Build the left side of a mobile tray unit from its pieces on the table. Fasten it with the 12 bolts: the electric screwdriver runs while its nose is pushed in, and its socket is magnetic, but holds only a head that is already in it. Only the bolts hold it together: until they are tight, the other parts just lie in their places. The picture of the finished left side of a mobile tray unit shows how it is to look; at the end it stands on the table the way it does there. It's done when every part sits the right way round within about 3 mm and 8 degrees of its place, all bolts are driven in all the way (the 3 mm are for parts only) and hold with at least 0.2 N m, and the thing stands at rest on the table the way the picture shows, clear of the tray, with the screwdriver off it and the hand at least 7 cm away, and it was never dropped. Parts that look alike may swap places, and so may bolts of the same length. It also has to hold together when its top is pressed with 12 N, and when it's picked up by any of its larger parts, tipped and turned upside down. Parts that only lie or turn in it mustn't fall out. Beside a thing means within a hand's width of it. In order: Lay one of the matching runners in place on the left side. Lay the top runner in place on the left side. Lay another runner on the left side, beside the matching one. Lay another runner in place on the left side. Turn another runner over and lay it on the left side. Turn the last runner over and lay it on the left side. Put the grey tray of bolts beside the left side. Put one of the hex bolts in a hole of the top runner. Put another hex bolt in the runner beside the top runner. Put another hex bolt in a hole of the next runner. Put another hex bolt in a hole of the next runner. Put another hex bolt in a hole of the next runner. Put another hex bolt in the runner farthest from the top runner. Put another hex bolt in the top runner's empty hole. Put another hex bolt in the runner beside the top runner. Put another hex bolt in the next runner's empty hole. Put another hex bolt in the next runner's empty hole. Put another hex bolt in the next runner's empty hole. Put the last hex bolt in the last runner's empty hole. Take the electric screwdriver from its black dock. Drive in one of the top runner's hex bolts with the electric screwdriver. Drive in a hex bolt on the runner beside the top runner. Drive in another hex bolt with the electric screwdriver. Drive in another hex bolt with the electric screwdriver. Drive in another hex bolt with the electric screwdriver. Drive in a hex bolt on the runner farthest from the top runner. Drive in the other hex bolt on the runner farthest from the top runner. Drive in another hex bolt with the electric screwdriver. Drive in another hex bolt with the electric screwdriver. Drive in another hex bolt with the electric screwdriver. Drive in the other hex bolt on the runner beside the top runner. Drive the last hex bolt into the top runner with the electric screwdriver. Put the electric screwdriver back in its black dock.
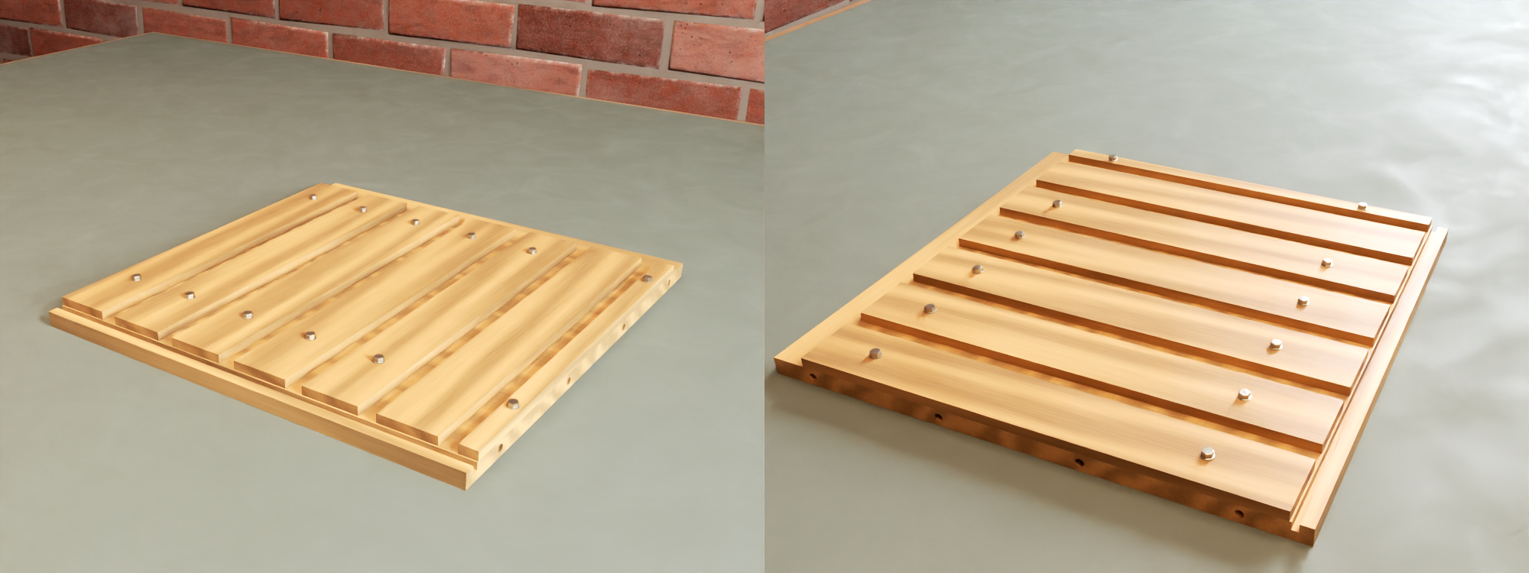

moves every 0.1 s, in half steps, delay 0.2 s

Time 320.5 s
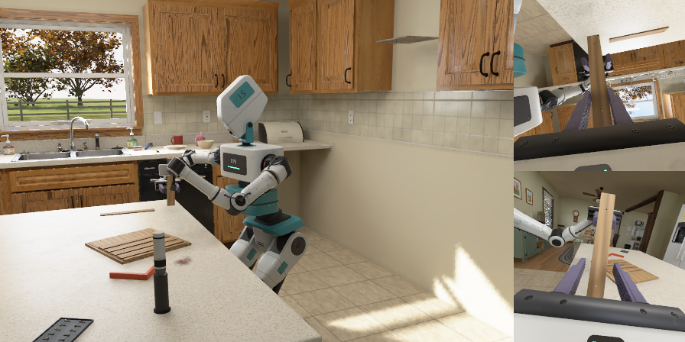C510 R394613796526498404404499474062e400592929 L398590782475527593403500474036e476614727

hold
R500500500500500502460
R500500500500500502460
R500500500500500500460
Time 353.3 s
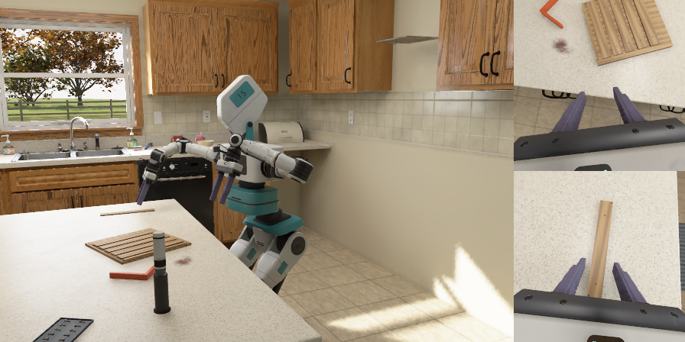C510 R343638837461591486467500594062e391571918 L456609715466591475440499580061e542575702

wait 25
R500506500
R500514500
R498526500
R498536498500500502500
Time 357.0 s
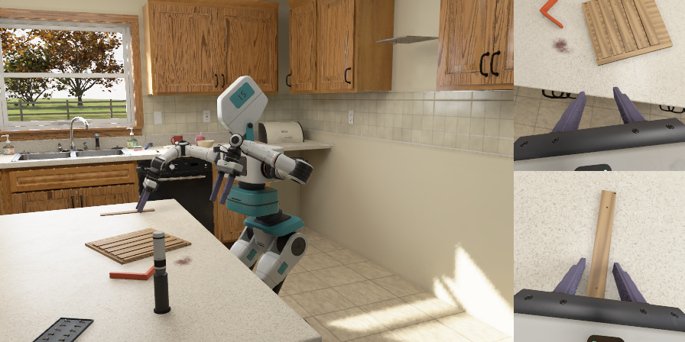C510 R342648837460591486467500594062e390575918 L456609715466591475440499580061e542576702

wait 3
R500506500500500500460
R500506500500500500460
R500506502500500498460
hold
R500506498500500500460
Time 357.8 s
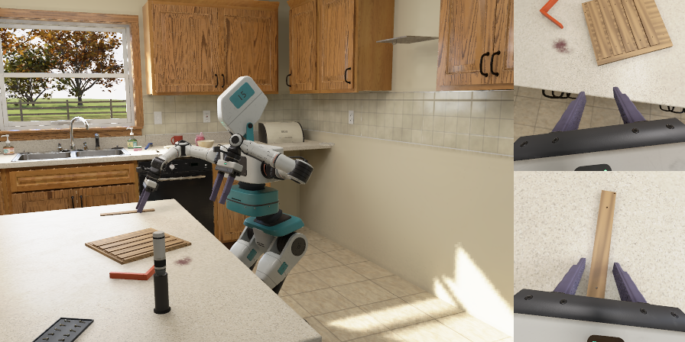C510 R342648837460590486467500594051e391575918 L456609715466591475440499580061e542576702

hold
hold
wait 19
R500500498 L491498507502498504500
R500490498 L478494519505494509500
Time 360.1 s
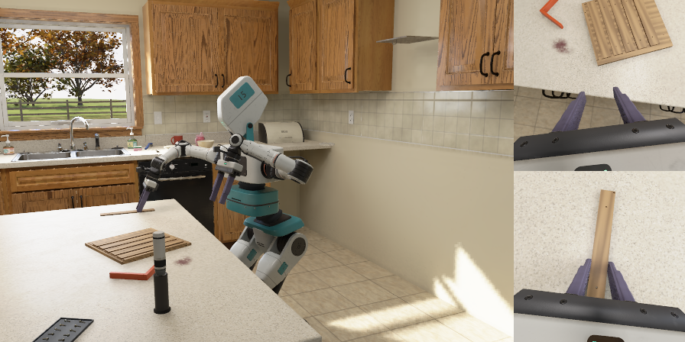C510 R342648838460591486467500594037e391575918 L456609715466591475440499580061e542576702

R502468496498500498500 L460486537510488519500e479488496
R503446494498500496500e502488504 L444478555515482528500
R516434486491500491500 L435474566520480534500e463488496
R533434474482502482500e509496509 L430472569524480535500
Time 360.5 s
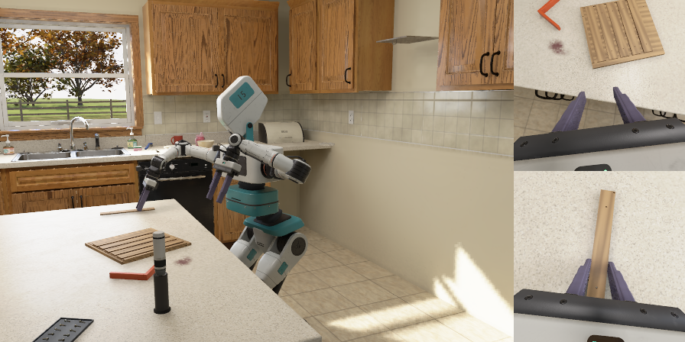C510 R342643837461591485467501594037e391573918 L449607721458588478435488575061e537575701

R548432460473504475500 L428468571530480535500e462494498
R559438453468506467500 L430472569534482534500
R562436446464506466500 L431468566536484534500
R566438444462506464500 L435472566540486530500
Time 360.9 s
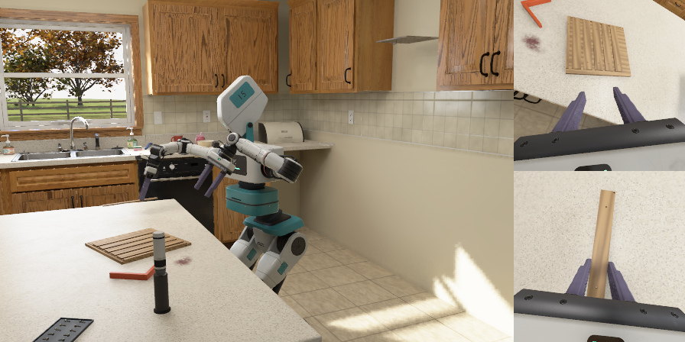C510 R351629830474592471471521593037e393572920 L434600737439578486431457558061e528573701

R566438446462506464500 L435470566543488527500
R564436448462504464500 L439472564543490527500
R564436446462504464500 L443474561545492525500e470518501
R562436446462506464500 L445474561547492523500
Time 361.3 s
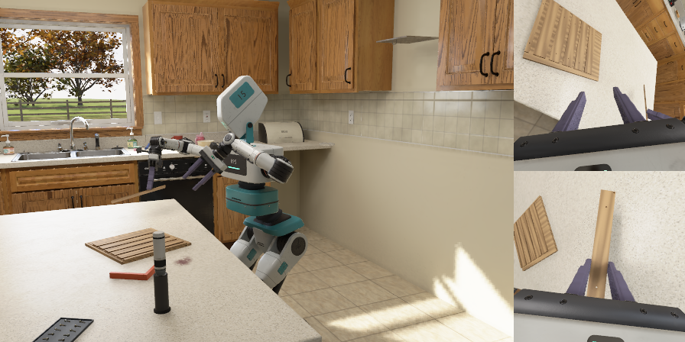C510 R365614818496584446485553584037e395574923 L419594752424565501439428533061e519576701

R562436446464506464500 L446474559547492521500
R560434449464504464500 L448476558546494519500
R561430451462504464500 L450474556546496517500e461534509
R561428451462506466500 L452474552544498515500
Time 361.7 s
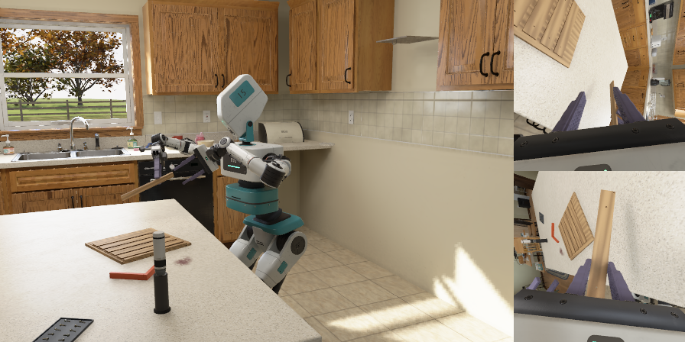C510 R379600806514564425507575565037e396575925 L407588765414549516451413500061e510582702

R557432453464506466500 L462480541536498512500
R553438458464504468500 L477488525523498507500
R540450467471504475500 L489494511513500505500
R526466479482502484500 L496498504
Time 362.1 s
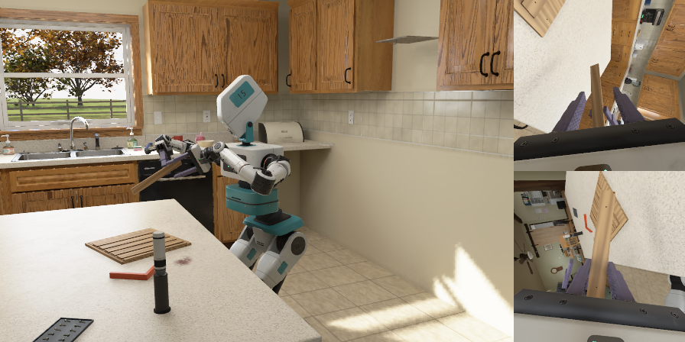C510 R392584795523535409531586542037e397577927 L398584775410534527459413473061e502589704

R515482488491500491500
L500500500
hold
hold
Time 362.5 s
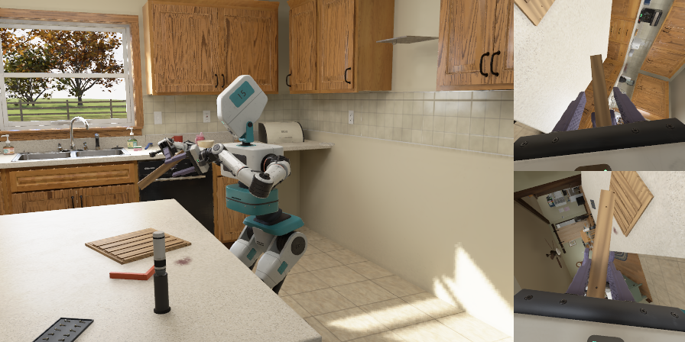C510 R397578791525522406541586531037e397578926 L397583776409532528460413470061e502590704

hold
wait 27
L498500502
L495500507
L489500513
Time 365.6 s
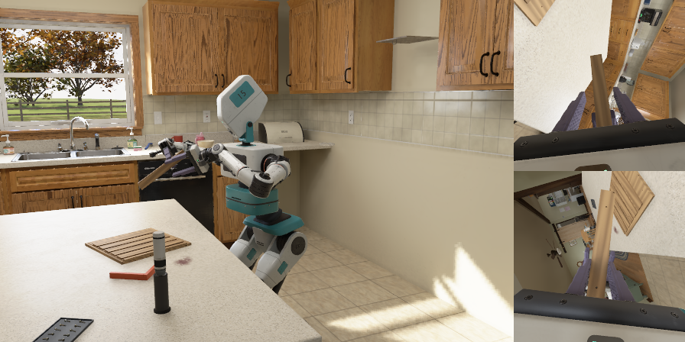C510 R397578791525522406541586531037e397578926 L397583776409532528460413470061e502590704

L482500520500498502500
L479500525
L481502524e464516516
L486500518
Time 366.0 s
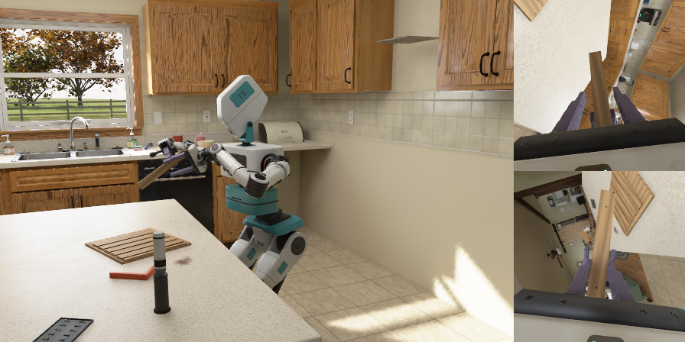C510 R397578791525522406541586531037e397578926 L393583781409531528461413469061e496591706

L491498511e479520512
L497498506
L498502502
hold
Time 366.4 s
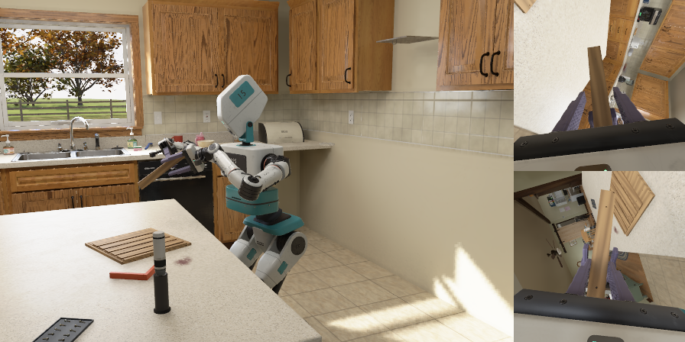C510 R397578791525522406540586531037e397577927 L391583783409531527461413469061e491594709

hold
L500500500502500502460
L500500500502500502460
L500500500500500500460
hold
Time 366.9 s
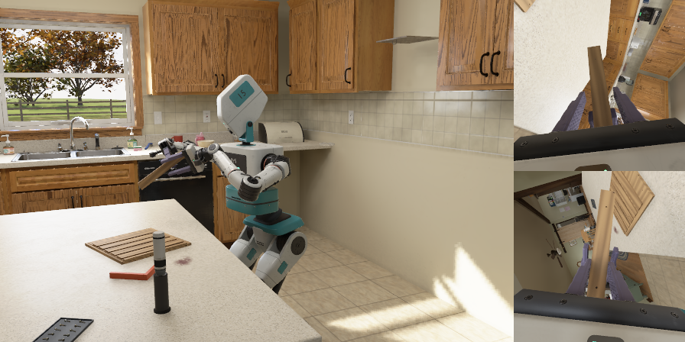C510 R397578791525522406541586531037e397577927 L391583784409530528462413469061e491595709

L500500500500500500460
L500500500500500500490
L500500500500500500490
L500500500500500500490
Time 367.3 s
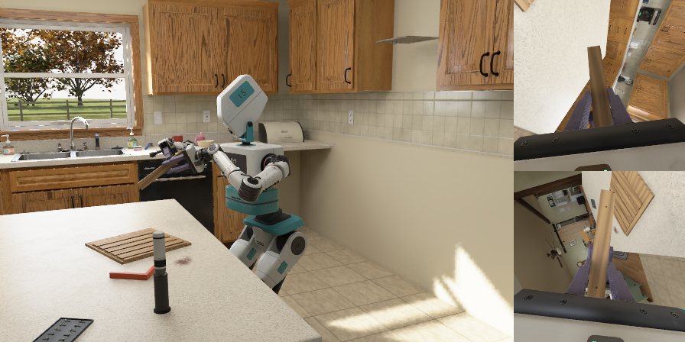C510 R397578791525522406541586531037e397577927 L391583784409530528462413469036e491595709

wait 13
R500500500500500500525
hold
hold
hold
hold
hold
hold
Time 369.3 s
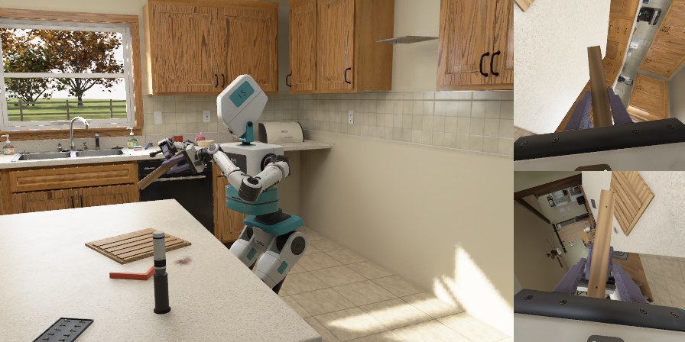C510 R397578791525522406541586531062e397577927 L391583784409530528462413469036e491595709

R495500507
R490500515
R481500526 L504500496
R472500536 L507500491
R470504540502498504500 L510502485498500498500
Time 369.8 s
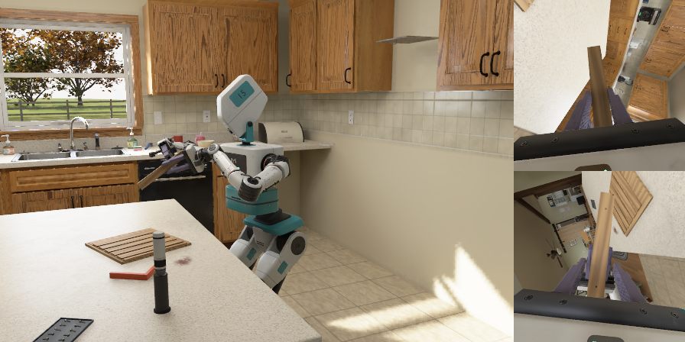C510 R395578794525522406541586530062e399579928 L391583783409530528462413469036e491595709

R472510537507498509500 L511506475496502498500
R479520531516494520500 L502518466487504493500
R485528526524490529500 L487534457477504489500
R486534522526488533500 L470548451466506484500
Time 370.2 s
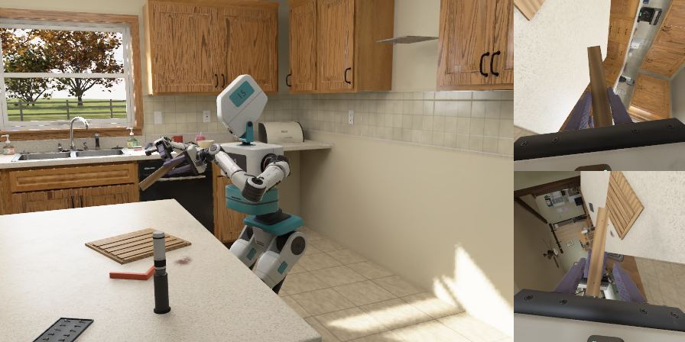C510 R389580802525529408532587537062e401580931 L393585778410534527459412474036e496594707

R488536521528488537500 L459558444459510479500
R486538522531488539500 L455564441455510477500
R484538522531488539500 L455566439453510477500
R484536522531488539500 L455564439451510478500
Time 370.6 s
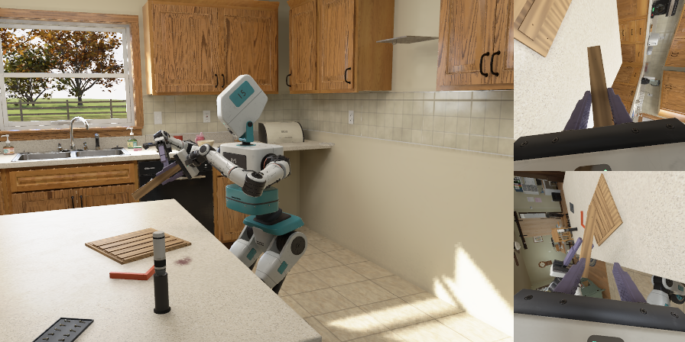C510 R386588808522555419504582557062e398577927 L384597766418554520446416503036e493588707

R486536522531488539500e488472481 L457560439451510480500
R484534522530488537500 L457560439453508479500
R485532524530488537500 L455560439453508477500
R485534524531486539500 L454560437451510478500
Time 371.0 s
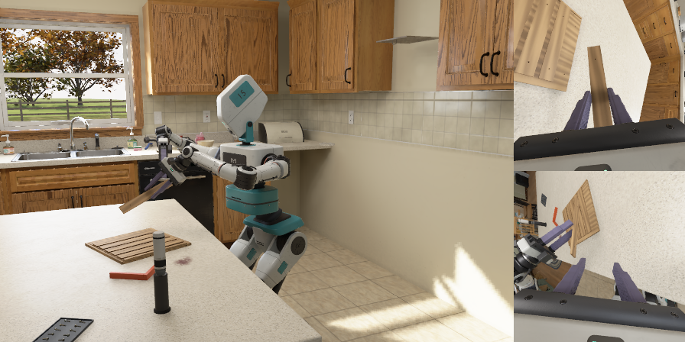C510 R383596813509577437476564573062e395572923 L374612752430571503434434536036e484583713

R483532524529486539500 L456558435451510480500
R483532524529488539500 L454558435453510479500
R483530524531488539500e494476481 L454558437453510479500
R482528522528488537500 L455556439454510481500e447500563
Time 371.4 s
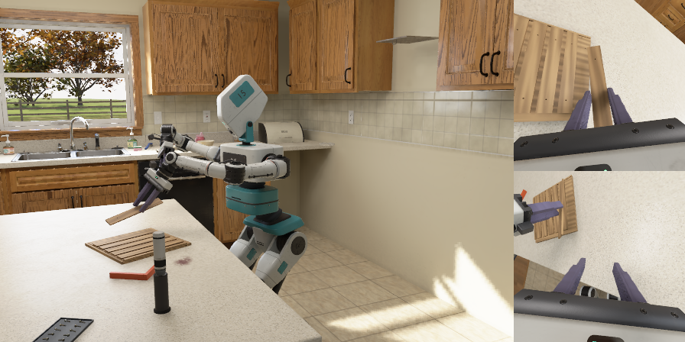C510 R379604818490589456453535581062e392568919 L364625738443580481429464560036e471580723

R482524520526490533500e494480481 L457554443456508483500
R486518516521492526500 L467544456466506486500e460516555
R493512509514494516500e495484491 L479538472479506492500
R497510506507496507500 L490534487490502497500
